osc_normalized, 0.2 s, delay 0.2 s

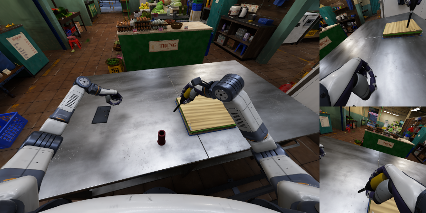R 527 -127 219, 9 39 -92, 99 5 11, 27, tips 16 24 124, 23 65 125, 6 67 125, -10 43 56, -22 42 51. L 610 275 83, -25 -28 -93, -70 72 -3, 0, tips 18 -40 106, 19 -53 107, 7 -45 64, -10 -42 58, -22 -41 52. Base. Head 0 48. Camera 129 0 598, 67 0 -74, 0 -100 0

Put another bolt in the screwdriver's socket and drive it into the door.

[0.013, 0.065, 0.035, 0.109, -0.009, -0.046, 0.76, 0.000, 0.000, 0.000, 0.000, 0.000, 0.000, 0.000, 0.000, 0.000, 0.000, 0.000, 0.000, 0.000, 0.000, 0.000, -0.011, -0.175, 0.029, -0.089, 0.071, 0.099, 1.00, 0.000, 0.000, 0.000, 0.000, 0.000, 0.000, 0.000, 0.000, 0.000, 0.000, 0.000, 0.000, 0.000, 0.000, 0.000, 0.000, 0.000, 0.000, 0.000, 0.000]
